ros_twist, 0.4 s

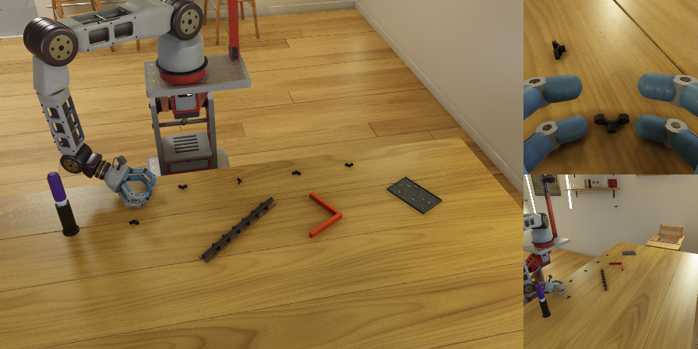R 545 -155 20, 34 83 -44, 92 -38 0, 39, tips 18 -28 131, 18 27 130, -18 27 131, -18 -27 131. Base. Camera 1806 -77 1125, -75 17 -64, 21 98 1

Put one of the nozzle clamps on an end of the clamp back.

twist: {linear: {x: 0.000, y: 0.000, z: 0.000}, angular: {x: 0.00, y: 0.00, z: 0.00}}
gripper: {position: 0.026}
thumb: {thumb_x: 0.000, thumb_y: 0.009, thumb_z: 0.000}
index: {index_x: 0.000, index_y: -0.017, index_z: 0.000}
middle: {middle_x: 0.000, middle_y: -0.015, middle_z: 0.000}
ring: {ring_x: 0.000, ring_y: 0.015, ring_z: 0.000}
cmd_vel: {linear: {x: 0.000, y: 0.000}, angular: {z: 0.000}}
